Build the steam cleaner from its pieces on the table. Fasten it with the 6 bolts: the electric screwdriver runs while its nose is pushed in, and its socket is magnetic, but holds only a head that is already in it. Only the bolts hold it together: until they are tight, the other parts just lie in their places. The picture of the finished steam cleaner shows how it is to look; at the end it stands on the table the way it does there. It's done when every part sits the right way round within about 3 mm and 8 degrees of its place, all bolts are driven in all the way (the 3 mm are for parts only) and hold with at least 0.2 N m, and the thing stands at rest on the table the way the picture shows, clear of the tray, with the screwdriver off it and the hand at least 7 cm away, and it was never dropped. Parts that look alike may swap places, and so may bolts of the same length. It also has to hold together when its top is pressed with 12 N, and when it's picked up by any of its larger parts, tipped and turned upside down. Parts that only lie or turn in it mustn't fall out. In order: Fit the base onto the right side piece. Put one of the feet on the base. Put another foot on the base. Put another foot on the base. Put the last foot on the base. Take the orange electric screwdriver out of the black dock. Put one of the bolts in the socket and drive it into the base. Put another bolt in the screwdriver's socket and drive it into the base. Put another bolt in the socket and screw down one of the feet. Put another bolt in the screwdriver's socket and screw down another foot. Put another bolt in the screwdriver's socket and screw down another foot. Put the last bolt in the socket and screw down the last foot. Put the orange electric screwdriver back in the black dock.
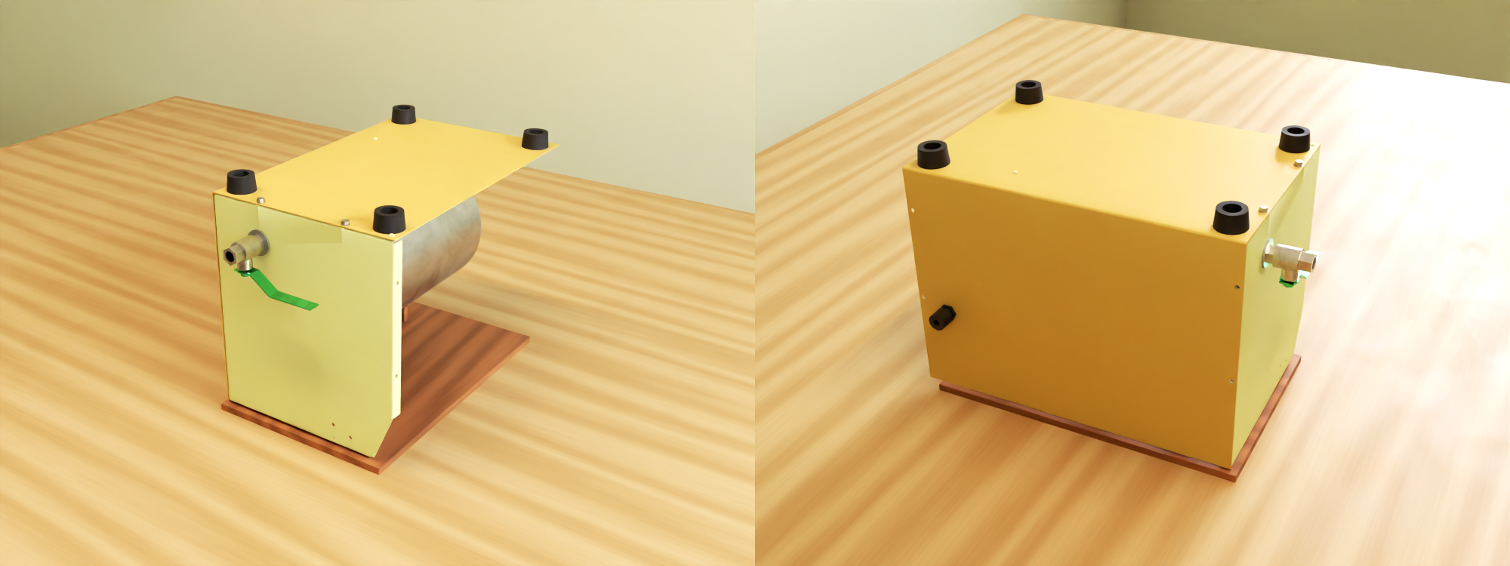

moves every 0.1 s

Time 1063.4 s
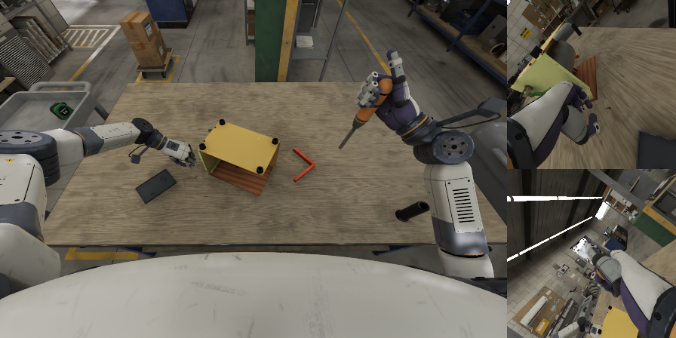C558 R556565344402481512515485598000t567594579i521539575m505534570r489531567l472542574e610619243 L430669358512599501402512515004t518467607i518439608m506457574r490460566l479461560e390576302 E500558

R509504497500501497500 L502502499499508506500
R507503497 L502501500499506505500
R505502498501500498500 L501500500500504503500
hold
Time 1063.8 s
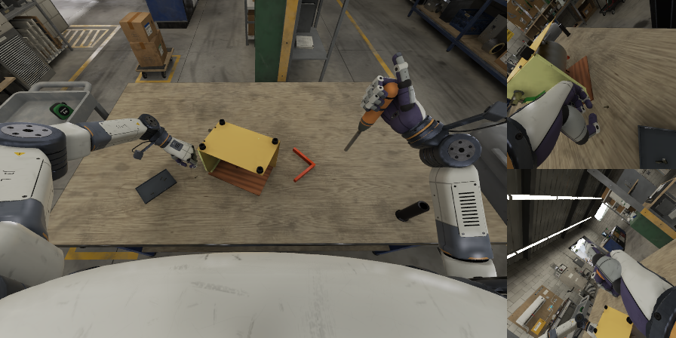C558 R560567343402484513515484597000t567594579i521539575m505534570r489531567l472542574e610619241 L430669358504600499403504525004t518467607i518439608m506457574r490460566l479461560e393575305 E500558

R500500500500500499500
hold
hold
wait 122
L501505498500499500500
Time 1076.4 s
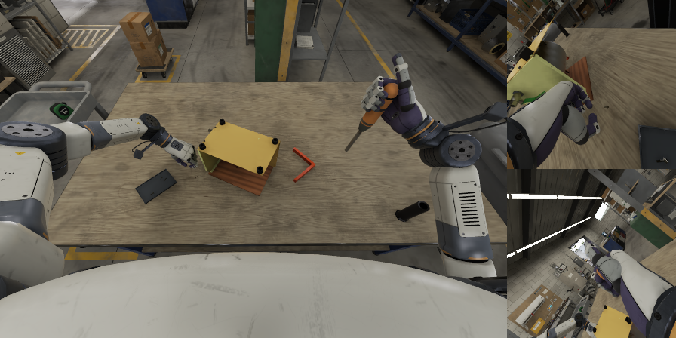C558 R560567343402484513515484597000t567594579i521539575m505534570r489531567l472542574e610619241 L431669358504600500403504526004t518467607i518439608m506457574r490460566l479461560e393575305 E500558

L504513495500498500500
L508521492500497500500
L511525490500497500500
L510526490500497500500
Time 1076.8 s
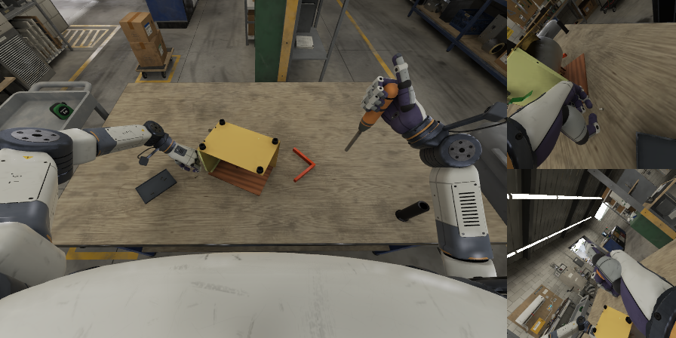C558 R560567343402484513515484597000t567594579i521539575m505534570r489531567l472542574e610619241 L433676355504600499403504523004t518467607i518439608m506457574r490460566l479461560e394579304 E500558

L508523493500498500500
L504519496
L502515498500499500500
L500509499
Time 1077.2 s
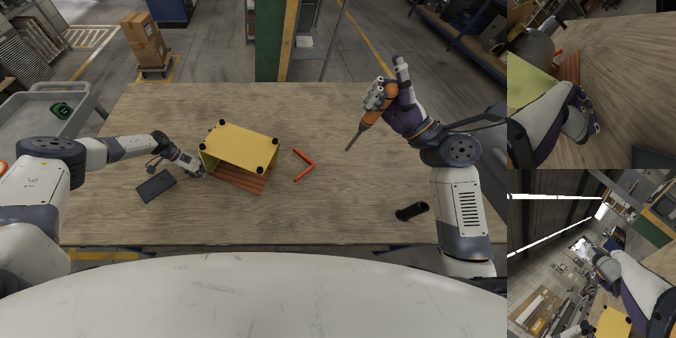C558 R560567343402484513515484597000t567594579i521539575m505534570r489531567l472542574e610619241 L435684353504600499402504521004t518467607i518439608m506457574r490460566l479461560e397584304 E500558

L500504500
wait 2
Li499500500
Lt499501501
hold
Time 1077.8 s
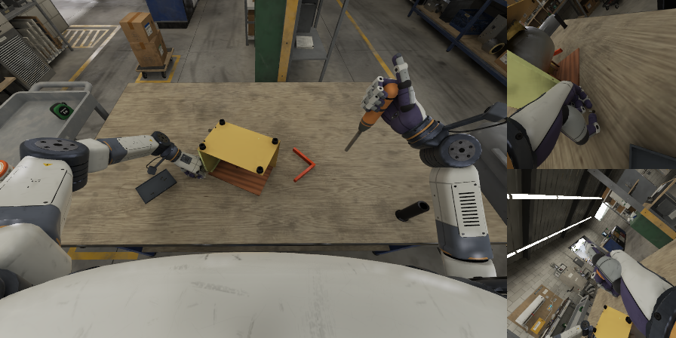C558 R560567343402484513515484597000t567594579i521539575m505534570r489531567l472542574e610619241 L435685353503600499402504520004t518466606i518439607m506457574r490460566l479461560e397584304 E500558

hold
Li499499500
hold
Lt499496501i500504501
Lt500498500i500502500m500500499r500500499l500500499
Lt500496498i501504498m500500497r500500497l501499498
Lt501495497i501505497l501500497
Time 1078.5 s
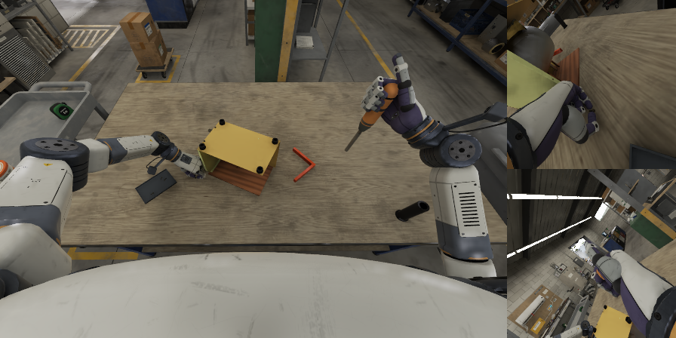C558 R560567343402484513515484597000t567594579i521539575m505534570r489531567l472542574e610619241 L435685353503600499402504520000t518464605i518442607m506457573r490460565l479461559e397584304 E500558

Lm500500497r500500497l501499497
Lm500500497r500500497
R500499499 Lt500498500i500502500m500500497r500500497l500500498
L500501499i500502500m500500497r500500497l500500498
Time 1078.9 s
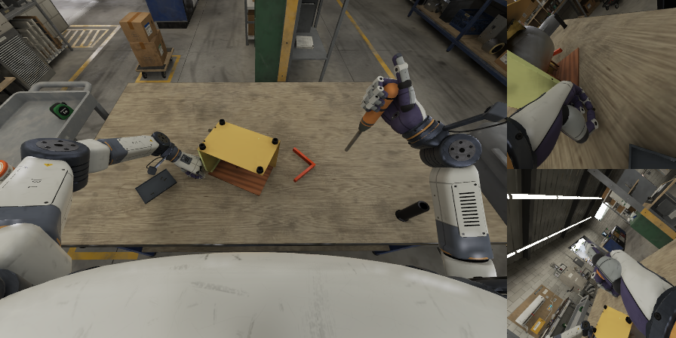C558 R560567343402484513515484597000t567594579i521539575m505534570r489531567l472542574e610619241 L435685353504600499402504520000t518460604i519445606m506457569r490460561l479460555e397585304 E500558

Lt500498500i500503500m500500497l500500498
L500503500t500497499m500500497r500499497l500499498
Li500503499m500500497l500499498
L499503500t500496499m500500497r500499498l500499498
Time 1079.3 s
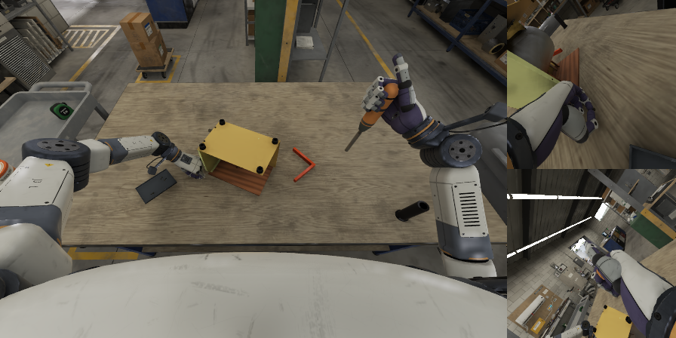C558 R560567343402484513515483597000t567594579i521539575m505534570r489531567l472542574e610619241 L435685353504600499402504520000t518460604i519446606m506457565r490459558l478459553e397585304 E500558

L499502500m500499498r500499498l500499498
hold
Li501504499m500499499r500499499
Lr500498499
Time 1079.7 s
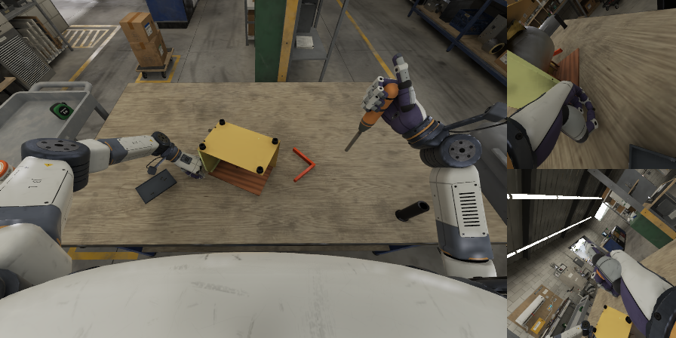C558 R560567343402484513515484597000t567594579i521539575m505534570r489531567l472542574e610619241 L435685353504600499402504520000t518459604i519446606m506455563r490458556l478458551e397585304 E500558

hold
hold
hold
Le497512490
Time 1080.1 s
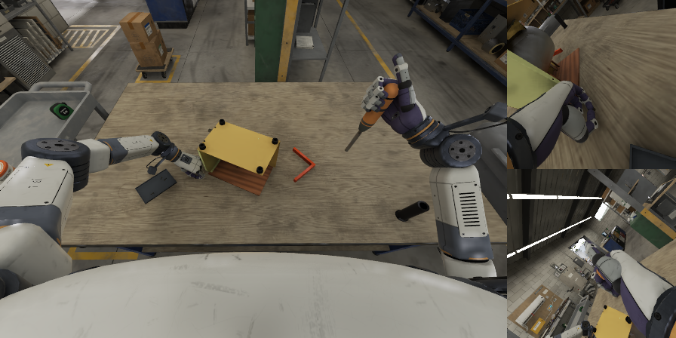C558 R560567343402484513515484597000t567594579i521539575m505534570r489531567l472542574e610619241 L435685353504600499402504520000t518459604i520446606m506455563r490457556l478458551e397585304 E500558

hold
L499502499t500497499
L499501499t501499500i500502499m500500501r500500501l500500501
L499498499m500500502r500501502l501500502
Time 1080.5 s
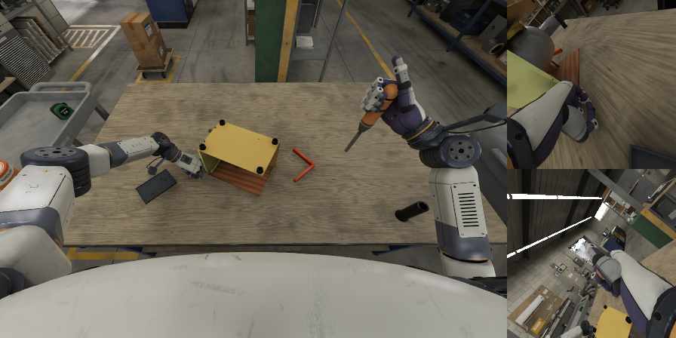C558 R560568343402484513515484597000t567594579i521539575m505534570r489531567l472542574e610620241 L436686353504600499402504520000t518459605i519446607m506455563r490457556l478458551e396588302 E500558

L499495499m500500503r500501502l501501502
L500491501t500498500r500501502
L501487504i500503499
L499483507t500497499r499500500
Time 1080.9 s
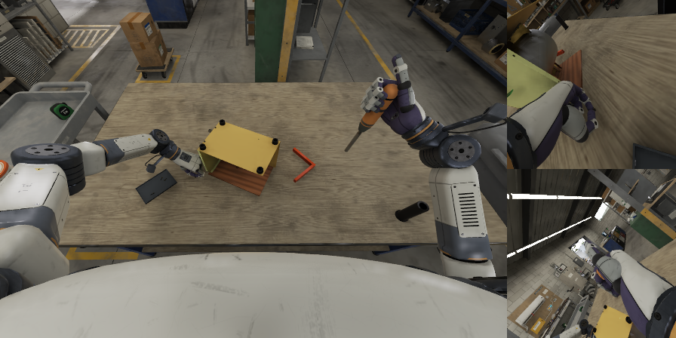C558 R560568343402484513515484597000t567594579i521539575m505534570r489531567l472542574e610620241 L436682354504600499402504520000t518459605i519446607m506455566r490458558l479459553e395586301 E500558

L494479510t500496498i500504498m500500499r499499498l500499499
L491480509i501504498m500500498
L494488505l500499498
Lm500500498
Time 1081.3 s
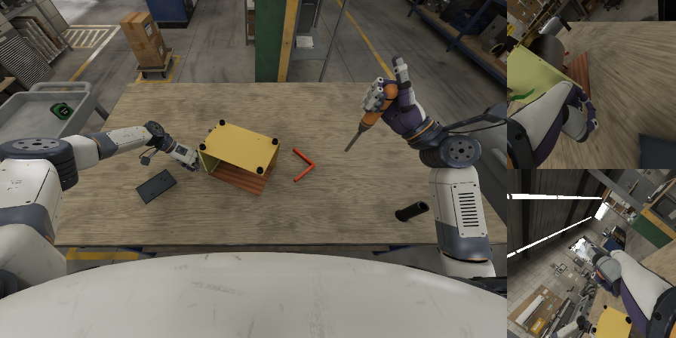C558 R560568343402484513515484597000t567594579i521539575m505534570r489531567l472542574e610620241 L433675357504600499402504520000t518459605i519447607m507455564r490457557l478458551e393582302 E500558

Lr500499499
hold
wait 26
Lt501496498
hold
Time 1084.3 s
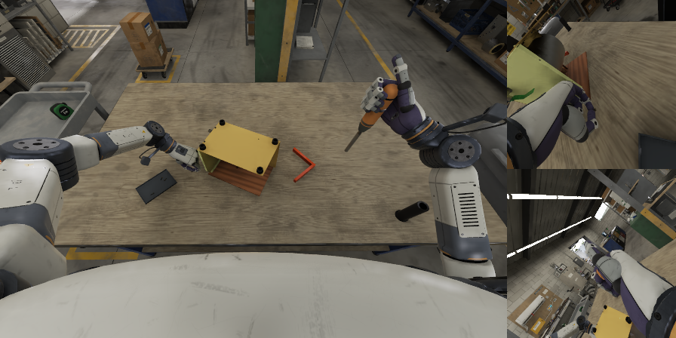C558 R560568343402484513515484597000t567594579i521539575m505534570r489531567l472542574e610620240 L433676357504600499402504520000t518459605i519447607m507455563r490457556l478458551e393582302 E500558

hold
hold
hold
R498498500500500500500 L493496498
R495497500500500501500 L485491494501500499500
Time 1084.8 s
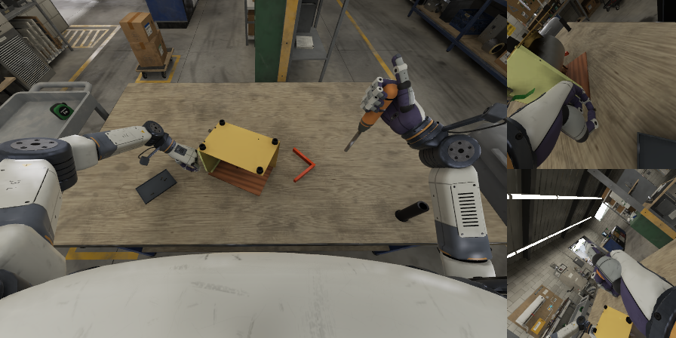C558 R560567343402484513515484597000t567594579i521539575m505534570r489531567l472542574e610620240 L431675356503600499402504520000t518459605i519447607m507455563r490457556l478458551e393582302 E500558

R492496499500500502500 L479485490502497497500
R491495498500500502500 L480481486504492494500
R490494498500500503500 L488482486506489491500
R489493499500500504500 L498485487507488490500
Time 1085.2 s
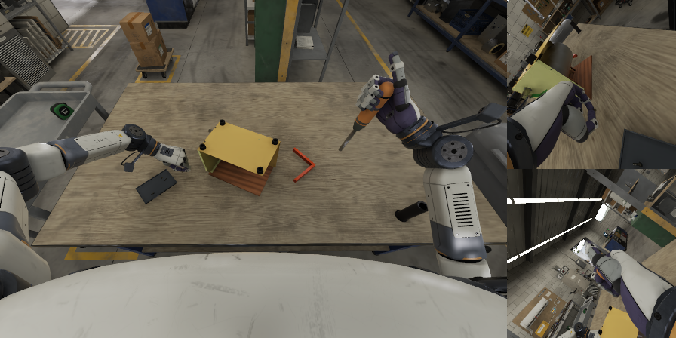C558 R556565342403479513516485597000t567594579i521539575m505534570r489531567l472542574e609620241 L426668352512599507401511510000t518459605i519447607m507455563r490457556l478458551e381577292 E500558

R487493500499500504500 L505489488506487489500
R486493500499500504500 L506490489506486489500
R485493499499500505500 L505490489507486489500
R483494498500500506500 L503488490507486490500
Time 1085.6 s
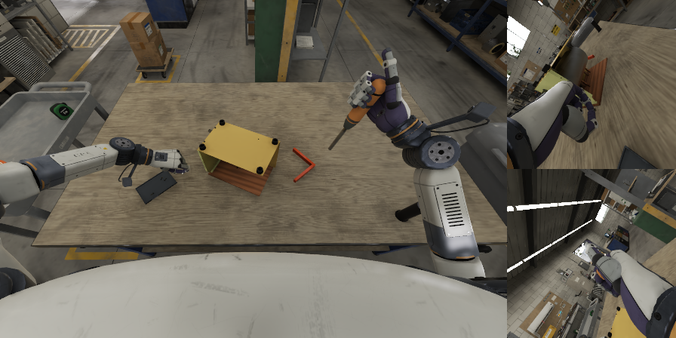C558 R551563342405473513517487598000t567594579i521539575m505534570r489531567l472542574e608621242 L429664348524595519403525493000t518459605i519447607m507455563r490457556l478458551e372577280 E500558

R482494498500500506500 L502487491506486491500
R482494500499500506500 L501486493506485491500
R482495500499500506500e501499505 L499485494506485491500
R482495499499500506500 L498484495505484491500
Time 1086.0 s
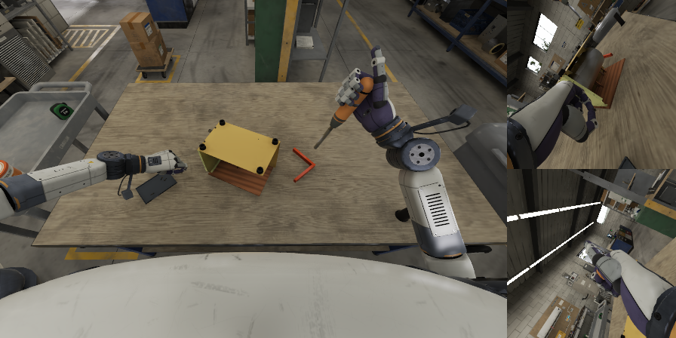C558 R544560342408464513518489598000t567594579i521539575m505534570r489531567l472542574e607622244 L429657345529590532410538476000t518459605i519447607m507455563r490457556l478458551e366576268 E500558

R482496499500500506500 L496484496505484492500
R482496499500500506500 L495485496504484493500
R482498499499500506500 L492485497503484493500
R483499499499500506500 L490485499502483493500
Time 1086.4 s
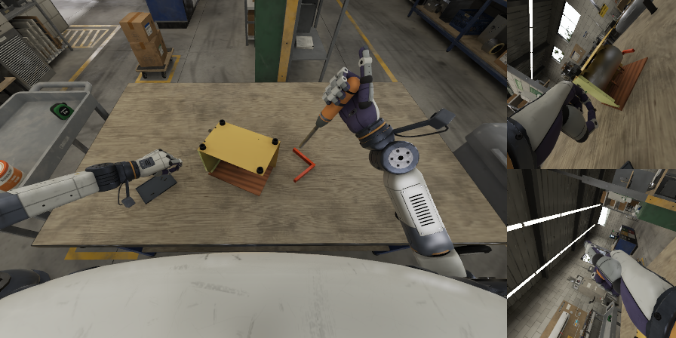C558 R537559342411456513519492598000t567594579i521539575m505534570r489531567l472542574e606623246 L427651345530585543422548459000t518459605i519447607m507455563r490457556l478458551e363575258 E500558

R483500499499500506500e501499507 L488486499501482494500
R483499499499500506500e504497509 L487487499500483495500
R482500499499500506500e508493511 L485488499498483495500
R483501500500500506500e506493512 L483489499497483495500
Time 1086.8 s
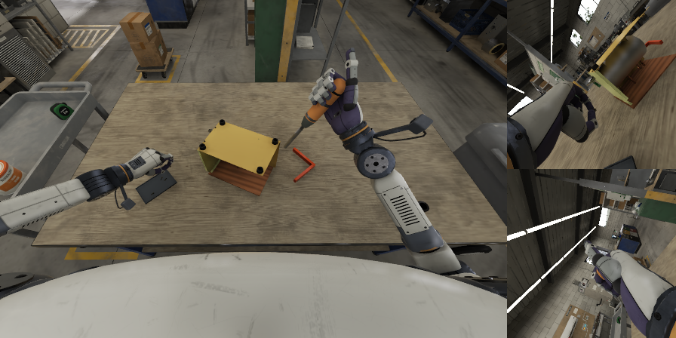C558 R530559342416448514519494598000t567594579i521539575m505534570r489531567l472542574e606622250 L421646345525584548438552442000t518459605i519447607m507455563r490457556l478458551e361574249 E500558

R483503500500500506500 L481491498495483495500
R483503500499501506500 L480493497494483496500
R484503499499500505500e487509505 L481495497493485497500e499501482
R488503499499500504500e482513500 L487498497493489498500
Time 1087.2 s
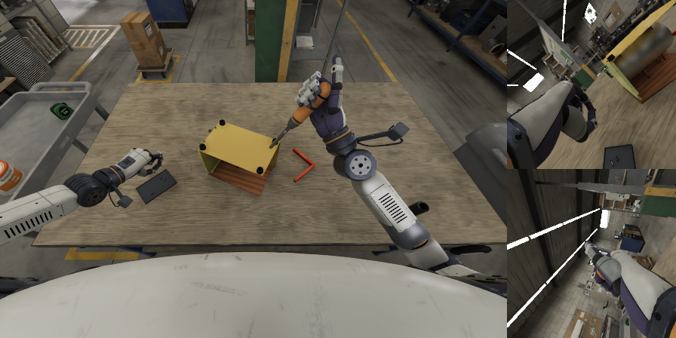C558 R524559342420442514520497598000t567594579i521539575m505534570r489531567l472542574e605622254 L413643343519587546454549426000t518459605i519447607m507455563r490457556l478458551e360573241 E500558

R490503498499500504500e480514497 L492498499494492498500
R489503498500500504500e484510499 L490500496493492498500e514541466
R486504499500500505500e479512499 L485501494491490498500
R483505499500500505500e478512501 L482503491488488497500e520540470
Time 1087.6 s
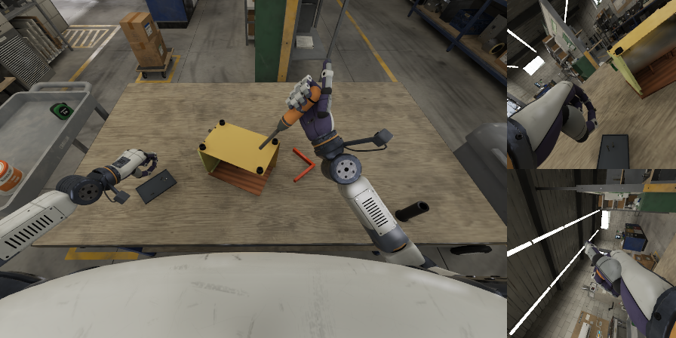C558 R519561341424437515520498598000t567594579i521539575m505534570r489531567l472542574e595628253 L409644341517591538465541416000t518459605i519447607m507455563r490457556l478458551e365586230 E500558

R482506499499500506500 L484504492486488497500
R482507500499500506500 L487507491485490497500
R482509500499500507500 L491507491484492498500
R482509499500500506500 L495508490484493498500
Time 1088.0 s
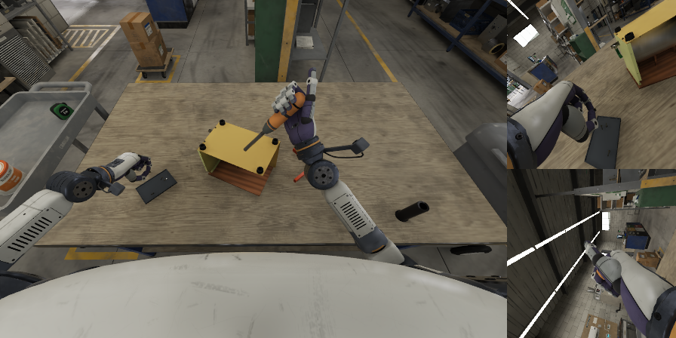C558 R512564341430430516521501598000t567594579i521539575m505534570r489531567l472542574e588632253 L404647336517597520479523405000t518459605i519447607m507455563r490457556l478458551e368592226 E500558

R482509498500500506500 L499508489483494497500
R482508498499500506500 L501508488483495496500
R483509498499499507500 L503508488483496496500
R483509499499500506500 L506507489483497495500
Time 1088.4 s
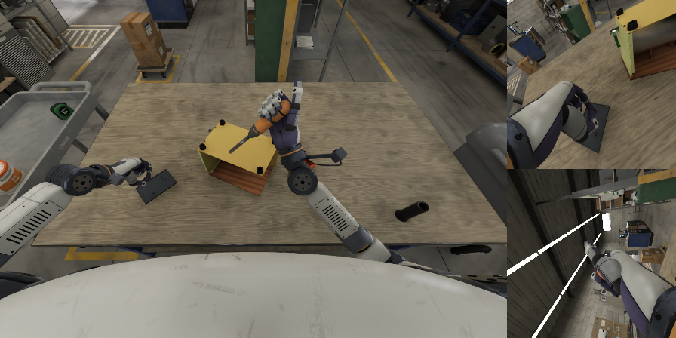C558 R505567340436424516520504598000t567594579i521539575m505534570r489531567l472542574e584633255 L405650331521598498486501401000t518459605i519447607m507455563r490457556l478458551e367590230 E500558

R483510499499500506500 L510506489482498495500
R482510500499500506500r500502494 L512505489482499494500
R483511499500500506500 L514504490483500493500
R483511499500500506500 L515503491483500493500
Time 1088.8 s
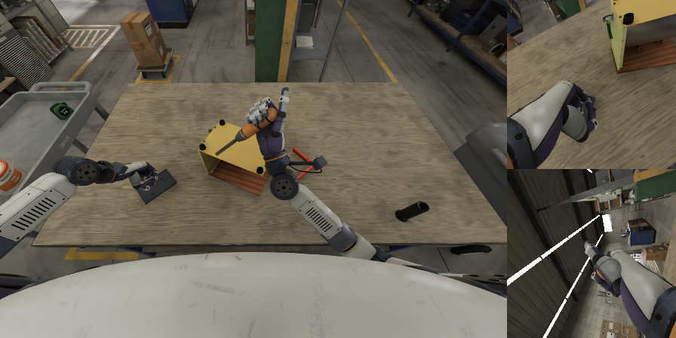C558 R500571340442420517520506598000t567594579i521539575m505533570r489531567l472542574e578634257 L410652326529593478487481403000t518459606i519447607m507455563r490457556l478458551e366590236 E500558

R484511499499500505500 L517501493483500492500
R485510499499499505500i500500495 L519499494484500491500
R486510500500500505500 L520498496485501490500
R487509500500500505500 L520496497485501490500
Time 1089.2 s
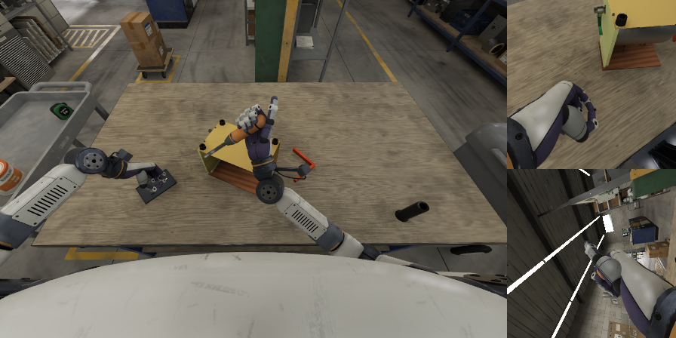C558 R493576340449416517519508598000t567594579i521538575m505533570r489530567l472542574e573635259 L418651323540580456482460410000t518459606i519447607m507455563r490457556l478458551e369594243 E500558

R488509500499500504500m500503493 L519495499485501489500
R489508500499500504500 L518493501486501488500
R490508499500500504500 L518491503487501488500
R490507499500500503500 L518489505487501487500
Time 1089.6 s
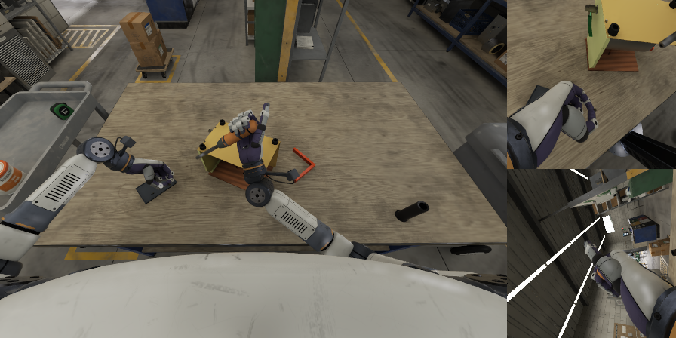C558 R489579340454413517519509598000t567594579i521538575m505533569r489530567l472542574e568636260 L426648323552563442474447419000t518459606i519447607m507455563r490457556l478458551e373600251 E500558

R491507499500500502500 L518488506488500486500
R491506499 L517488508489500485500
R491506499500500501500 L514486510491499484500
R492506499 L512485512492499484500
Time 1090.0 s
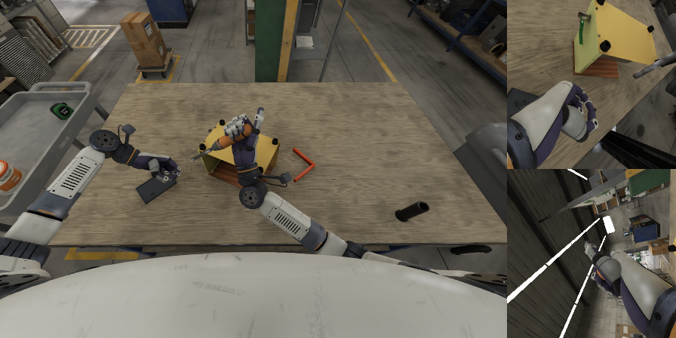C558 R486582339455412518519510598000t567594579i521538575m505533569r489530567l472542574e565636261 L433641326563542435462443427000t518459606i519447607m507455563r490457556l478458551e378606258 E500558

R493505500 L510485512493499485500
R494504500500500501500 L510486511494499487500
R495502499 L511486509495499489500
R495502499 L513487507496499492500
